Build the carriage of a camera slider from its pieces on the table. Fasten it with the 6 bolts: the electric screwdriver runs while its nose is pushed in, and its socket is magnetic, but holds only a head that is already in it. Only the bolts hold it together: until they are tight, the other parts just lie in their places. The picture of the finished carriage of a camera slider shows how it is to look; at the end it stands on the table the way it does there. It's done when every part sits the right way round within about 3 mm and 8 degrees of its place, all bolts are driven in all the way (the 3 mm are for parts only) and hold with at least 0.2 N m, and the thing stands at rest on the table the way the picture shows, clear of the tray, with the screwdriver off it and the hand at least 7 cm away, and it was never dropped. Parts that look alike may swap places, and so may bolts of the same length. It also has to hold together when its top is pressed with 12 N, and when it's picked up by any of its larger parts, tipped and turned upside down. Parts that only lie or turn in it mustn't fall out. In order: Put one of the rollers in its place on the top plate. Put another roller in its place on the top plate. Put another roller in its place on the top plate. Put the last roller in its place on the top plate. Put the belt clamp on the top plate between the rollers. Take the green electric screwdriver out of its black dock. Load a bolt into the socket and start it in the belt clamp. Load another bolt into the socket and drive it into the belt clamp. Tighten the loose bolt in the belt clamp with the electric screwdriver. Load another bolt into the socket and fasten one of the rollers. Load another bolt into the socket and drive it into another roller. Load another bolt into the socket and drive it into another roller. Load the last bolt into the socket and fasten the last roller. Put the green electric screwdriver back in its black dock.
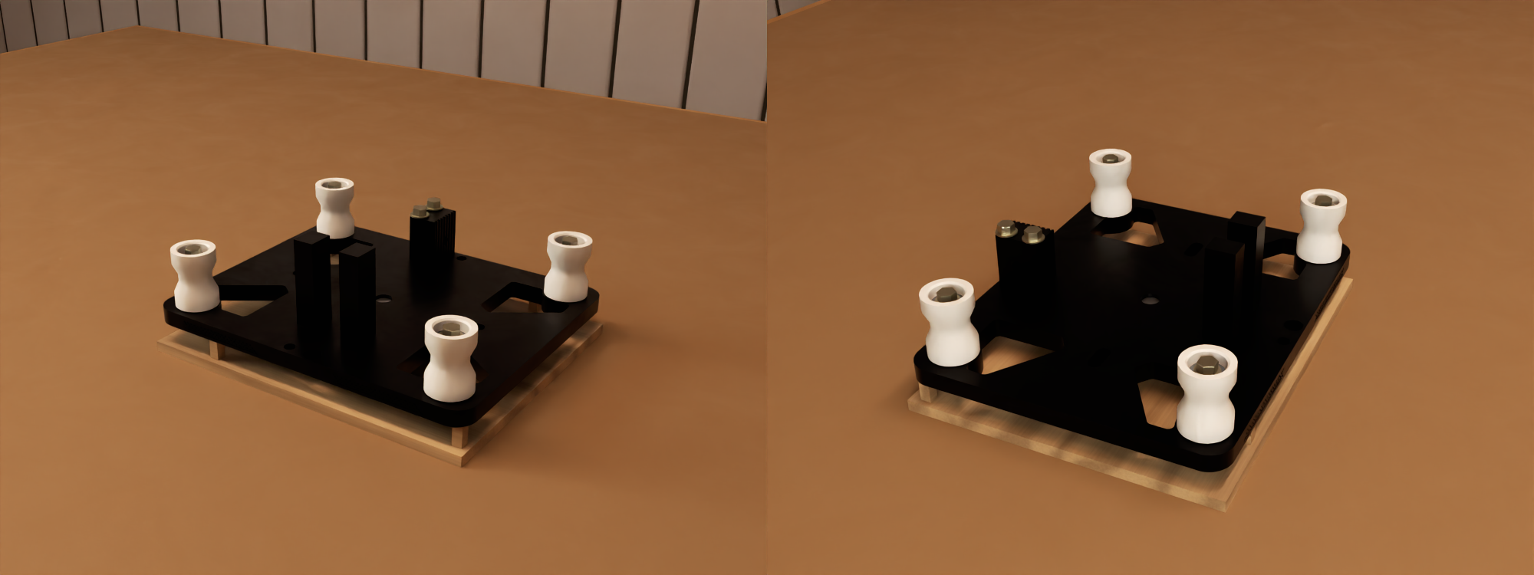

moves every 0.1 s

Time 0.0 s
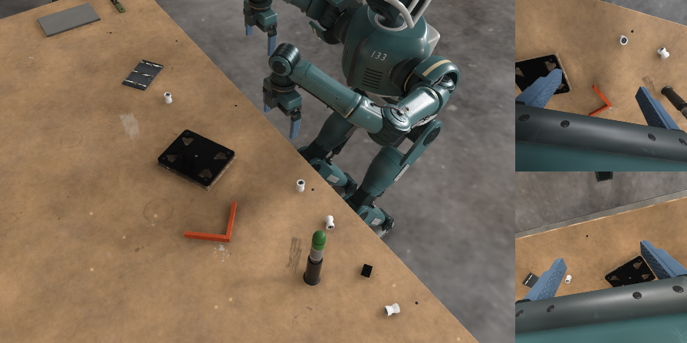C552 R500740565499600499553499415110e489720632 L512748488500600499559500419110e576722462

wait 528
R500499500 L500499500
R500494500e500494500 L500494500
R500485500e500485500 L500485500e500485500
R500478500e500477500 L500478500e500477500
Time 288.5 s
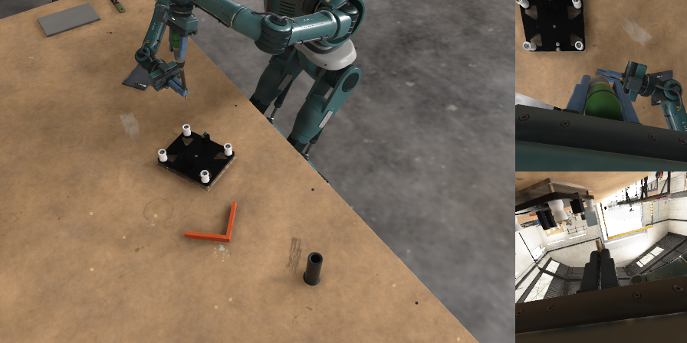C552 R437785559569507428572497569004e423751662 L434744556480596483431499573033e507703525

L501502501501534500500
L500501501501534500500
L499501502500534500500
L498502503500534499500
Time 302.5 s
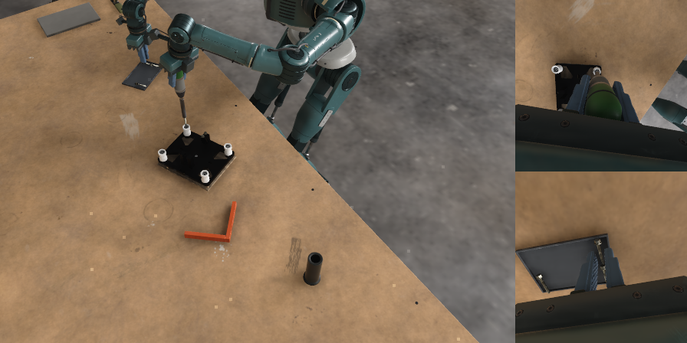C552 R388807631502600500536499593013e421721690 L435752535481596518563498578033e518717512

L500504500
L500504500
L500503500
L500502500
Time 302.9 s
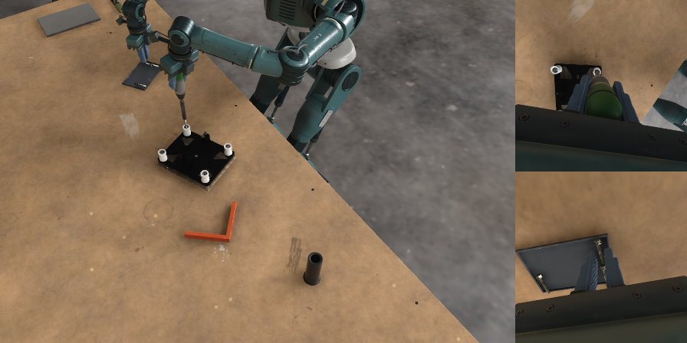C552 R388807631502600500536499593013e421721690 L435754535481596518563498578033e518718512

L501501500
L501501500
L500502500
L500503500
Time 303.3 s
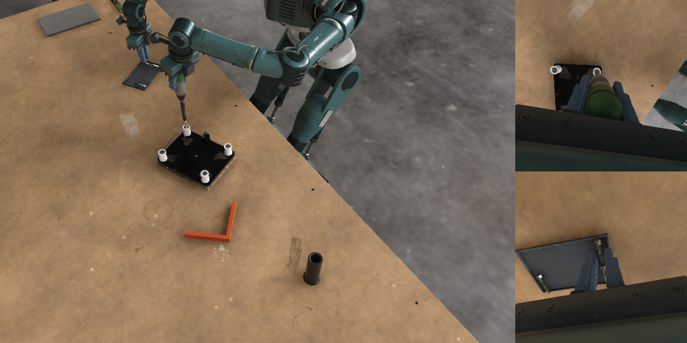C552 R388807631502600500536499593013e421721690 L435755535481596518563498578033e519718512

L500504500
L501504500
L501505500
L501505500
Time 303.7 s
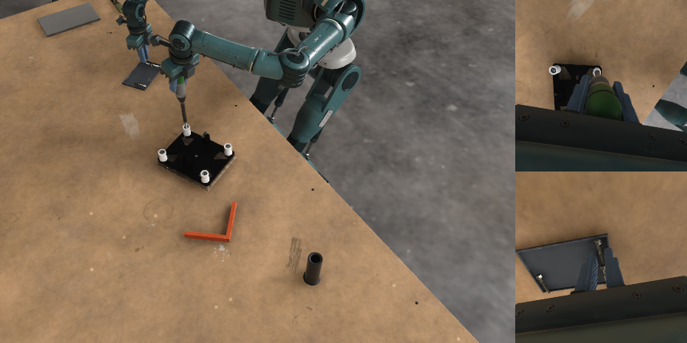C552 R388807631502600500536499593013e421721690 L435757535481596518563498578033e519719511

L500505500
L500504500
L500504500
L501504500
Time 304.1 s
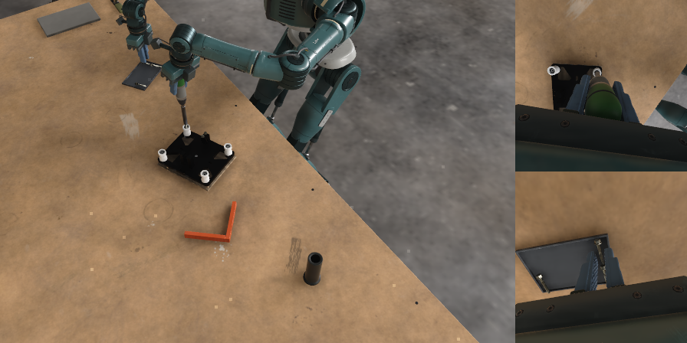C552 R388807631502600500536499593013e421721690 L435760535481596518563498578033e519720511

L501504500
L500504500
L500503501
L500502501
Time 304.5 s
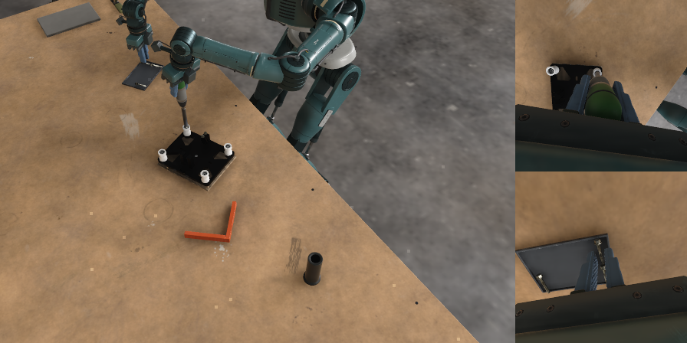C552 R388807631502600500536499593013e421721690 L435762535481596518563498578033e519721511

L500502500
L500502500
hold
L500499500
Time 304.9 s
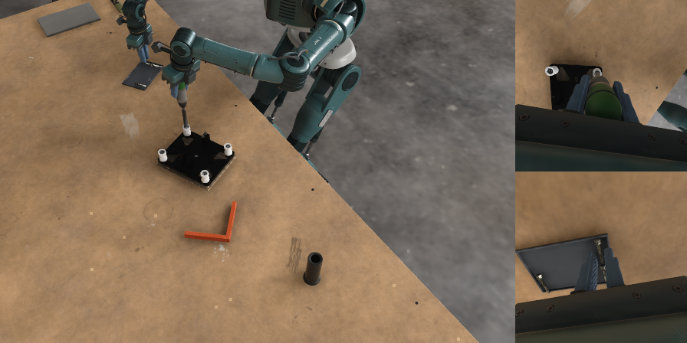C552 R388807631502600500536499593013e421721690 L435762535481596518563498578033e519722511

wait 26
R500500500500500500497
R500502500500500500506 L500500500
R500504499 L500501500
R499506499 L500503500
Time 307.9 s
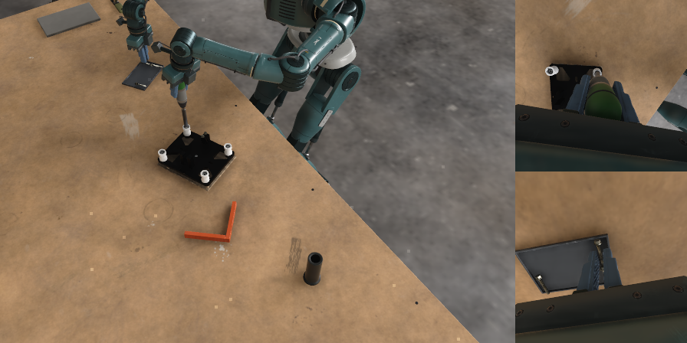C552 R388808631502600500536499593009e421721689 L435762535481596518563498578033e519722511

R499507499 L500505500
R499506500 L500506500
R500504500 L500506500
hold
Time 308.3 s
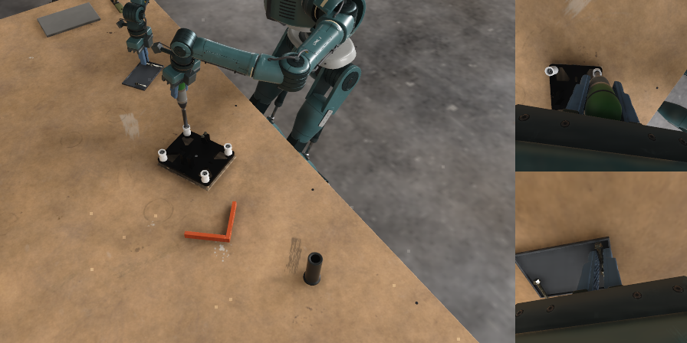C552 R388810631502600500536499593009e420722688 L435763535481597518563498578033e519722511

R500501499 L500505500
R499501498
R499500497 L500505500
R499500498
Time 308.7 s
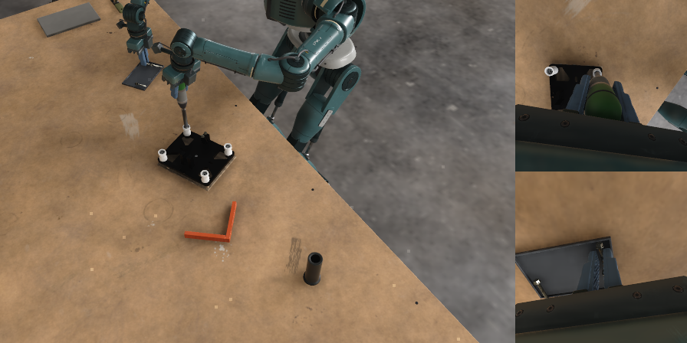C552 R388811630502600500536499593009e420723688 L435763535481597518563499578033e519722511

R499501499 L500505500
R499503500
R499504500 L500506500
R499503500
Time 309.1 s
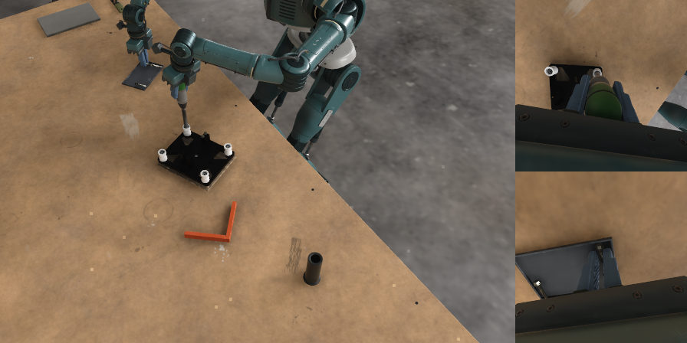C552 R387811630502600500536499593009e420723687 L435763535481597518563499578033e519722511

R500502500
hold
R500501500500500500491
hold
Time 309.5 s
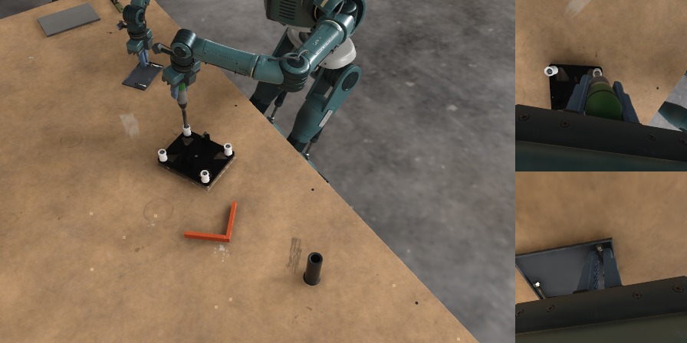C552 R387812630502600500536499593007e420723687 L435764535480596518563499578033e520722511

L500505500
hold
hold
L500505500
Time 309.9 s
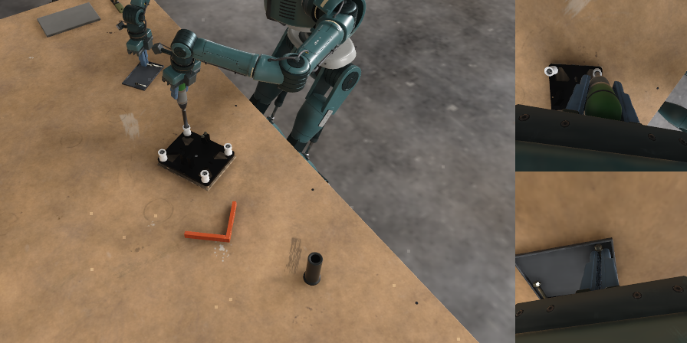C552 R387812630502600500536499593004e420723687 L435764535480596518563499578033e520722511

hold
L500505500
hold
L500506500
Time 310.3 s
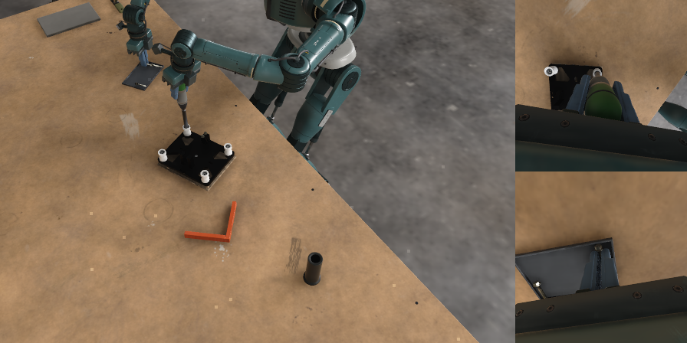C552 R387812630502600500536499593004e420723687 L435764535480596518563499578033e520723511

hold
hold
hold
hold
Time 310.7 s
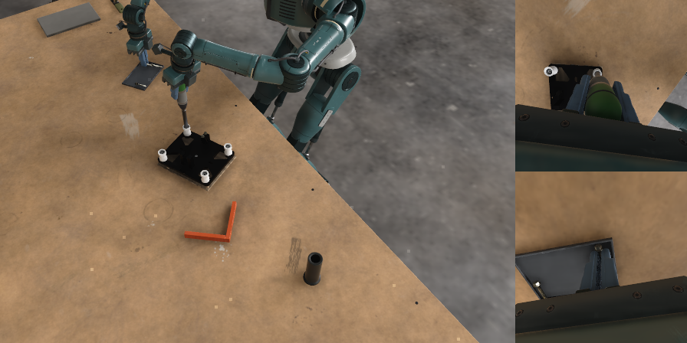C552 R387812630502600500536499593004e420723687 L435764535480596518563499578033e520723511

L500505500
hold
L500505500
L500506500
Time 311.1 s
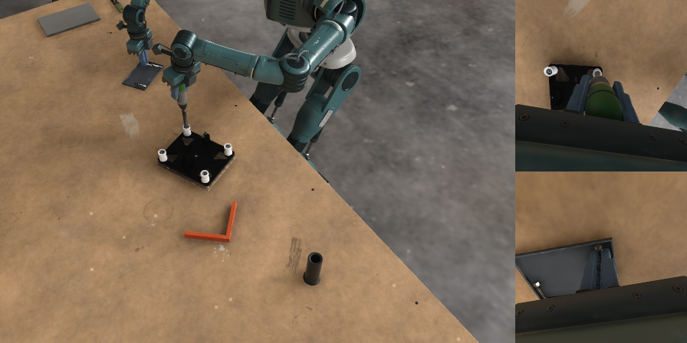C552 R387812630502600500536499593004e420723687 L435764535480596518563499578033e520723511

hold
hold
hold
hold
